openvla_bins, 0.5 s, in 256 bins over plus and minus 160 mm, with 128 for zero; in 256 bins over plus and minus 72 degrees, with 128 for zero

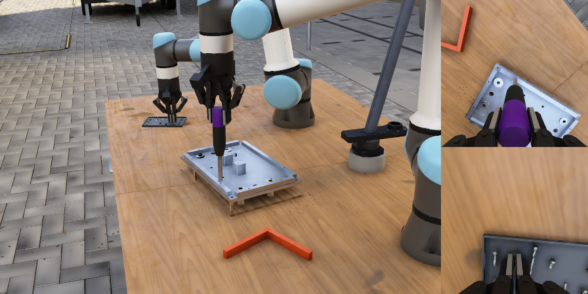R -174 -108 1878, 7 92 38, -100 5 5, 2. L -3 -79 1230, 3 93 37, -85 -17 49, 31. Camera 1393, -4 -93 -38

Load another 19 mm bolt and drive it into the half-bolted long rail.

128 123 125 128 128 128 0 128 129 128 128 128 128 0
